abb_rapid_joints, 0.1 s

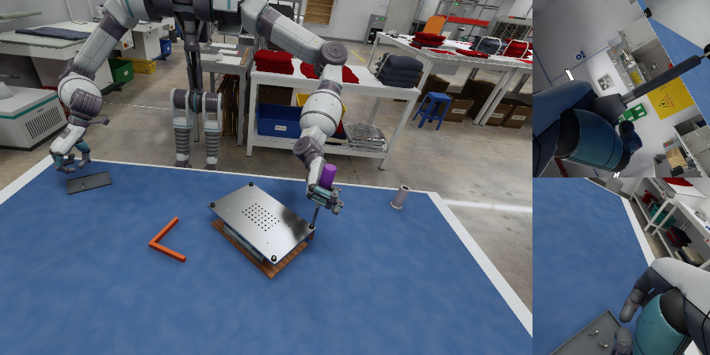R joints 18 43 -32 115 8 -84 68, 567 -291 836, 0 0 -100, 88 -48 0, 1, tips 24 43 133, 27 74 136, 8 54 92. L joints 56 66 -79 81 -55 -41 54, 792 646 1001, 65 76 -3, -76 65 -8, 0, tips 48 -74 129, 29 -47 85, 8 -47 83. Torso joints 568. Base. Camera 1327 406 1461, -80 2 -60, -5 99 10
T_ROB_R: MoveAbsJ [17.8,42.5,-32.0,115.2,7.7,-83.7,68.3], vmax, fine, tool0;
T_ROB_R: g_MoveTo 0.6;
T_ROB_R: Set_thumb [24.4,42.9,133.1];
T_ROB_R: Set_index [26.8,73.8,135.8];
T_ROB_R: Set_middle [8.3,54.0,92.5];
T_ROB_L: MoveAbsJ [56.3,66.0,-79.0,81.3,-54.5,-41.1,53.7], vmax, fine, tool0;
T_ROB_L: g_MoveTo 0.0;
T_ROB_L: Set_thumb [47.9,-74.3,129.2];
T_ROB_L: Set_index [29.3,-47.1,85.2];
T_ROB_L: Set_middle [7.6,-47.0,83.1];
Set_torso [567.6];
Set_base [0.0,0.0,0.0];

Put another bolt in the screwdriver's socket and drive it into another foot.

T_ROB_R: MoveAbsJ [17.8,42.6,-31.9,115.2,7.8,-83.7,68.3], vmax, fine, tool0;
T_ROB_R: g_MoveTo 0.2;
T_ROB_R: Set_thumb [24.4,42.7,133.1];
T_ROB_R: Set_index [26.8,73.7,135.7];
T_ROB_R: Set_middle [8.2,54.1,92.4];
T_ROB_L: MoveAbsJ [56.4,66.2,-78.9,81.6,-54.2,-41.0,53.4], vmax, fine, tool0;
T_ROB_L: Set_thumb [46.2,-77.9,127.5];
T_ROB_L: Set_index [30.9,-56.1,71.2];
T_ROB_L: Set_middle [7.6,-56.9,73.0];
Set_base [0.0,-0.1,0.0];
